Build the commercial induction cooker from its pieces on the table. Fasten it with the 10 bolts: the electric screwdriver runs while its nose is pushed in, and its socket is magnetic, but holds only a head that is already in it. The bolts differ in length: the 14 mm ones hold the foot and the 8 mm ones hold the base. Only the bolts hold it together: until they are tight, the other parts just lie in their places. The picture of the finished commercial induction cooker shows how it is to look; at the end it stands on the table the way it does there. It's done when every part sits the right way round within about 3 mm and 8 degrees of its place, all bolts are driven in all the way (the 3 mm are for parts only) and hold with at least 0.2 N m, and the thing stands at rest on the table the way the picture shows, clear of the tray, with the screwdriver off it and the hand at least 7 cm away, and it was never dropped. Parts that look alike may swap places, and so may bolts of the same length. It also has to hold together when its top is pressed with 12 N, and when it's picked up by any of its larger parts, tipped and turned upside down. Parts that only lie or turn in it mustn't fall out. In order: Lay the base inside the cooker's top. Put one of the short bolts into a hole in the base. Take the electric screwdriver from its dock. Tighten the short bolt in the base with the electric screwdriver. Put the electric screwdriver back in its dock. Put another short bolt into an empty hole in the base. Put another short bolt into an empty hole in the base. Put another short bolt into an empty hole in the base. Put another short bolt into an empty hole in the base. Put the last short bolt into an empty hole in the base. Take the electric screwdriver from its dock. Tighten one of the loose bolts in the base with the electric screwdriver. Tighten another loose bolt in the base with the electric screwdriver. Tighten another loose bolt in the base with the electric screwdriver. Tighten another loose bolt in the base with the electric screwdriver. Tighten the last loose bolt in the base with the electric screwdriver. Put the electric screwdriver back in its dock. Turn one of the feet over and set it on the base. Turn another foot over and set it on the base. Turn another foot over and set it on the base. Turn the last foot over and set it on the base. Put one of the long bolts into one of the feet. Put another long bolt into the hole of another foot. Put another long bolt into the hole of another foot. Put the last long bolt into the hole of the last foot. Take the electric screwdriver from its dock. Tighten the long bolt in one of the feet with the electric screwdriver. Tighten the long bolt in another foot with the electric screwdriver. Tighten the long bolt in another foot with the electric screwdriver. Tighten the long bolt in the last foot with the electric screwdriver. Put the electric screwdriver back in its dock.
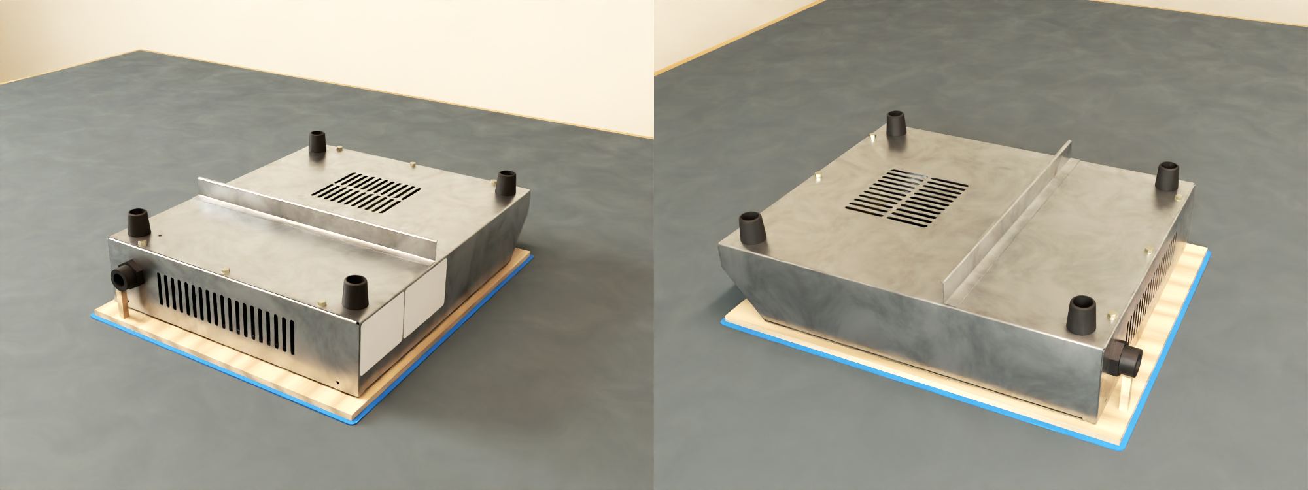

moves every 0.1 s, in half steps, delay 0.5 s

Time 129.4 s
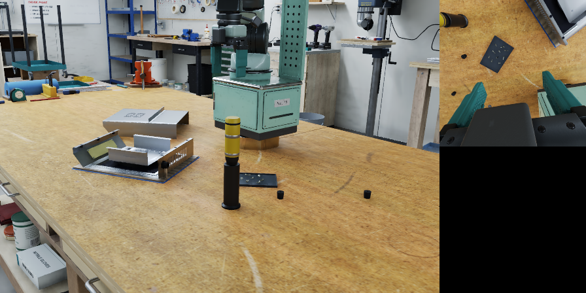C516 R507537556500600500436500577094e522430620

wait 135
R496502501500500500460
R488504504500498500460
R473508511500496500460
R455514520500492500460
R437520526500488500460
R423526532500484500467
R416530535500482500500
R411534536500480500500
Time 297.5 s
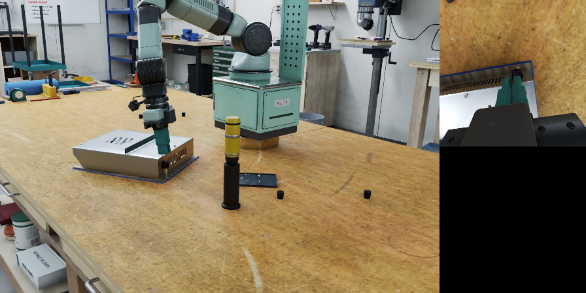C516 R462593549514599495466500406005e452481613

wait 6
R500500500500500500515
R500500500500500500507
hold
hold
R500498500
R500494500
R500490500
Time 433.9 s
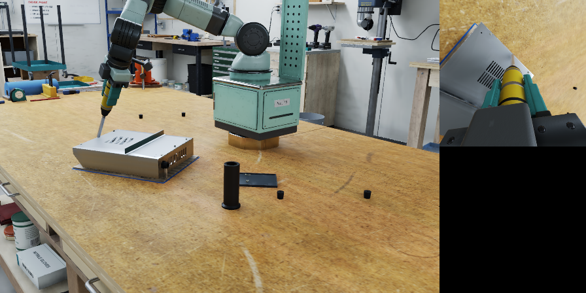C516 R416560580464586536451450572036e445481635

hold
R495494506495500494500
R487486513489500489500
R484482518485500484500
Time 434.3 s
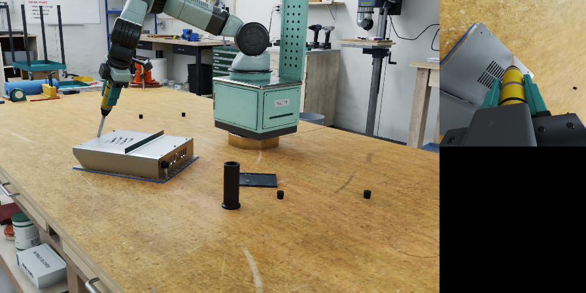C516 R416560580464586536451450572036e445481635

R482482519485500484500
R480482520484500482500
R482486522484500482500
R482490519486500485500
R485494514489500489500
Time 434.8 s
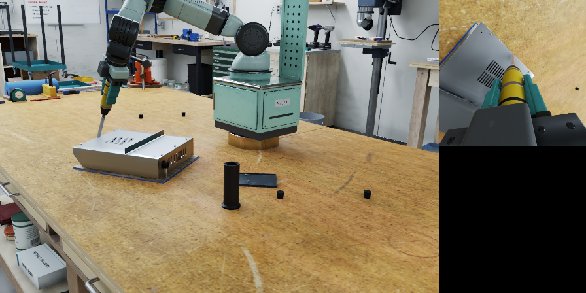C516 R415559582468589532449455573036e445480639

R485496514489500489500
R485496517489500489500
R484498518486500485500e494524538
R482498519486500485500
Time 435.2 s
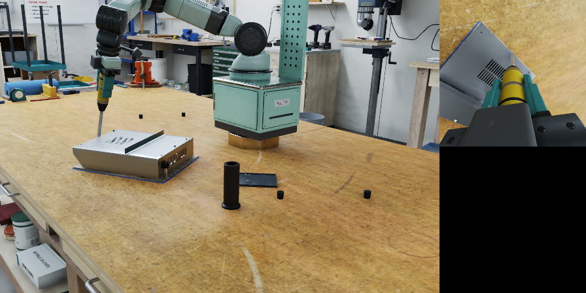C516 R411556586479595521445470578036e444480650

R480498520486500485500
R482500519487500487500
R485500517490500490500
R490502513494500492500
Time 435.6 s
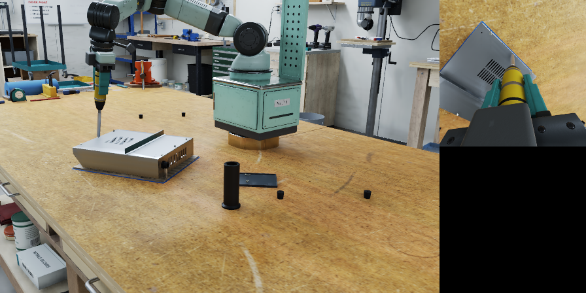C516 R407555589487598513443481580036e444482656

hold
R500502503500500497500
hold
hold
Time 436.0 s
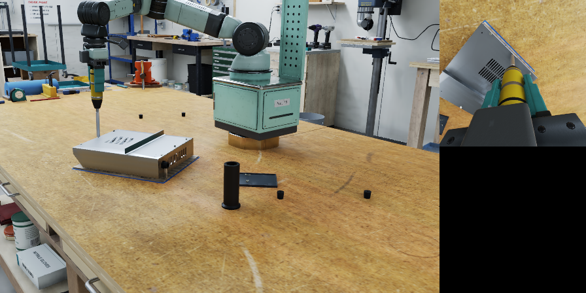C516 R403555593496600503441495581036e443487663

hold
hold
hold
hold
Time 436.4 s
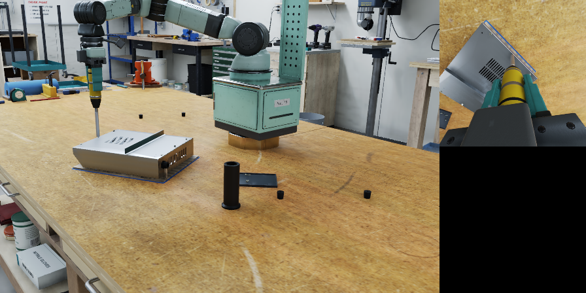C516 R402555595500600499441500581036e442489666

hold
hold
hold
hold
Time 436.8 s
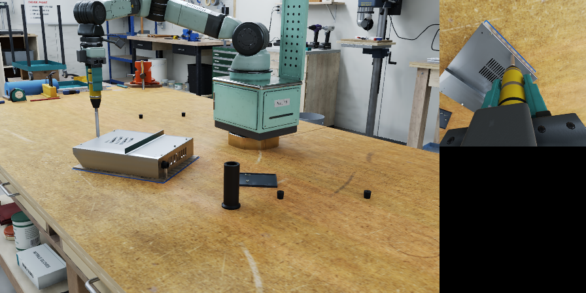C516 R402555595500600499441500581036e442489666

R500504500
hold
R500506500
R501506502
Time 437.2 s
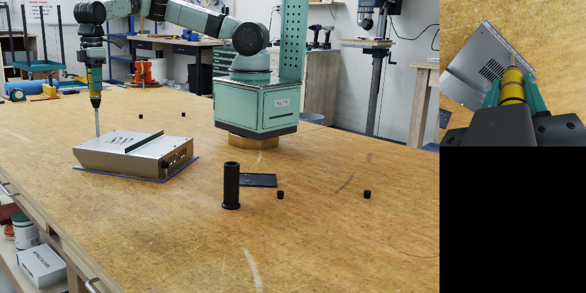C516 R402555595500600499441500581036e443489666

R500508500
R500508500
R500508500
hold
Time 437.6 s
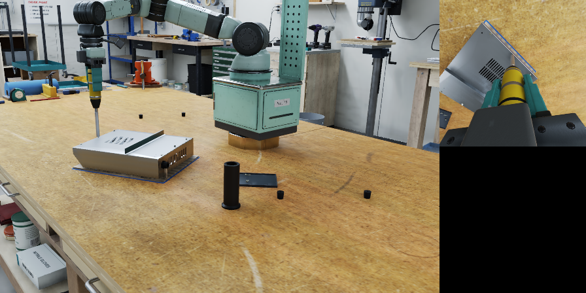C516 R402555595500600500441500581036e442489665

R500508500
hold
hold
hold
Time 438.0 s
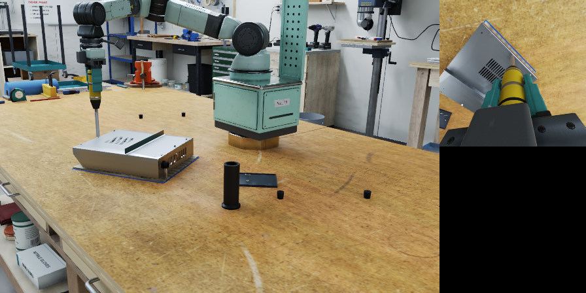C516 R402556595500600500441500581036e442489665

R500508500
hold
hold
hold
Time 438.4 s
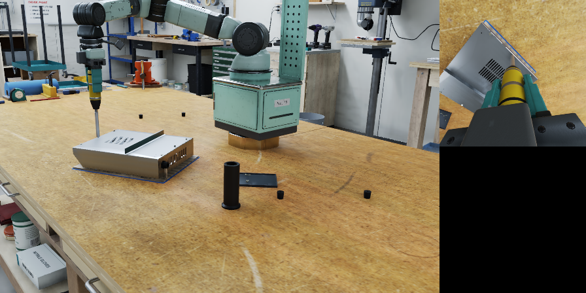C516 R402556595500600500441500581036e442489665

hold
hold
hold
hold
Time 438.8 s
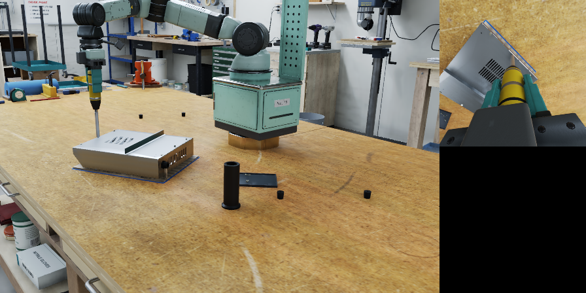C516 R402556595500600500441500581036e442489665

hold
hold
hold
hold
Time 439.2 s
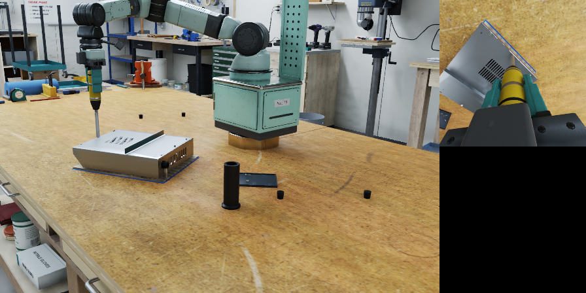C516 R402556595500600500441500581036e442489665

R500508500
hold
hold
hold
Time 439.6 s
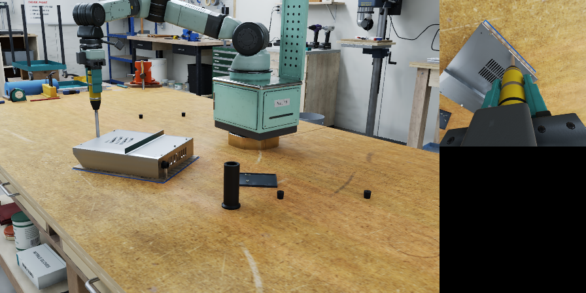C516 R402556595500600500441500581036e442489665

hold
hold
hold
hold
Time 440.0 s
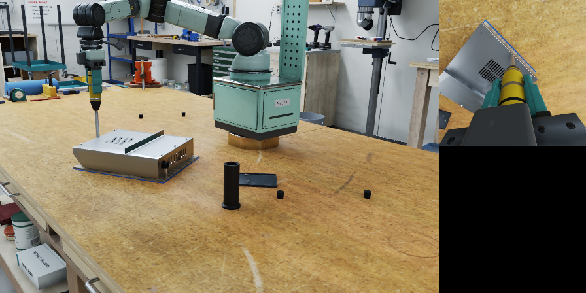C516 R402557595500600500441500581036e442490665

hold
hold
hold
hold
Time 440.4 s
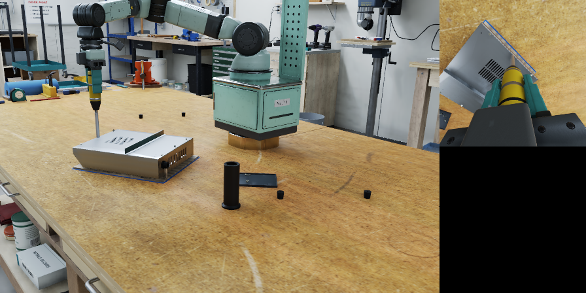C516 R402557595500600500441500581036e442490665

hold
hold
hold
hold
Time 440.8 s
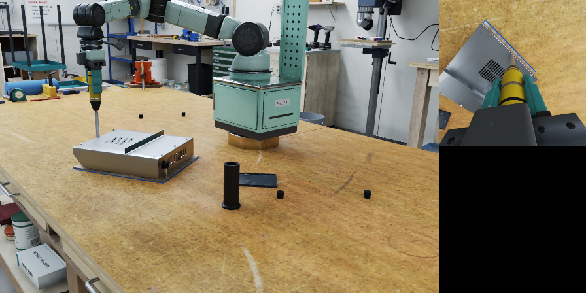C516 R402557595500600500441500581036e442490665

hold
hold
hold
hold
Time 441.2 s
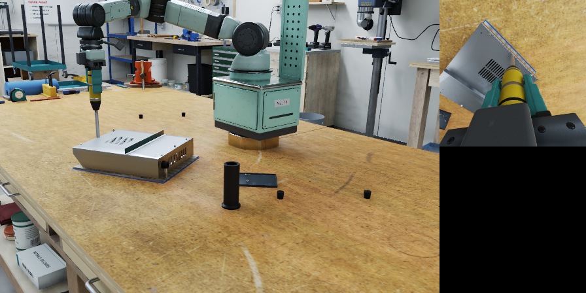C516 R402557595500600500441500581036e442490665

hold
hold
hold
hold
hold
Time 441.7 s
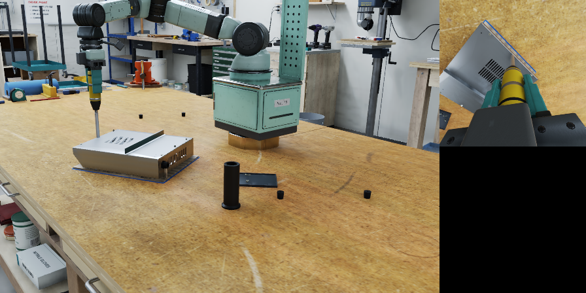C516 R402557595500600500441500581036e442490665

hold
hold
R501502502
R501498502
R501488502
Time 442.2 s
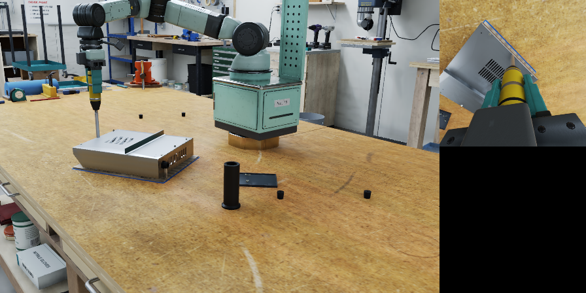C516 R402557595500600500441500581036e442490665

R500476500
R513460507503500508500
R534446517504500518500
R553454529503500530500
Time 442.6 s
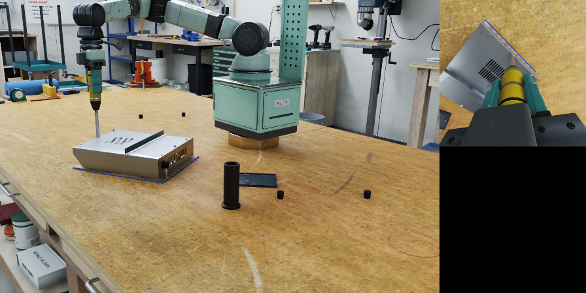C516 R402556595500600500441500581036e442489665

R561470536504500535500e546434556
R565492538506500536500
R565502538504500538500
R564514536504500535500e538454526
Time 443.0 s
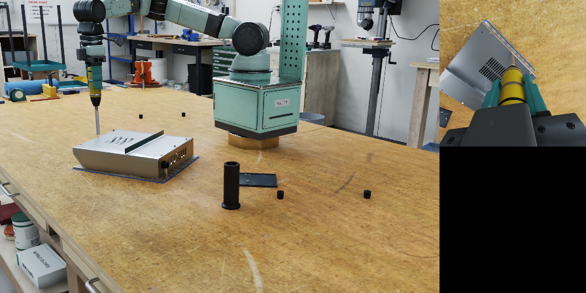C516 R403552595499600501441499581036e443486666

R559522533503500530500
R548530526503500523500
R533534520502500516500
R519532511
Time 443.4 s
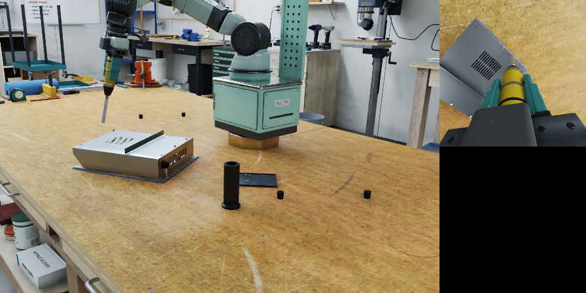C516 R416547603471596504444480581036e455469678

R511526504501500502500
R504514502
R502504499501500502500
R500500500
